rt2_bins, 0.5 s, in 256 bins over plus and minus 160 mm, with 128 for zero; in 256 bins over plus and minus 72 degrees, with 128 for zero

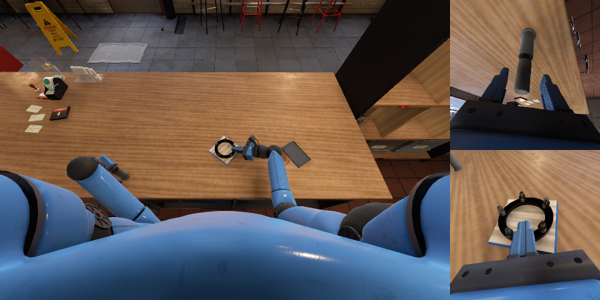R 525 -52 42, 32 83 -45, 93 -36 0, 0. L 352 511 191, 34 36 -87, -74 68 0, 58. Base. Head 0 62. Camera 94 0 846, 47 0 -88, 0 -100 0

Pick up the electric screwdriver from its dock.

0 128 128 128 128 128 128 255 149 150 99 128 128 128 97 128 128 128 128 128
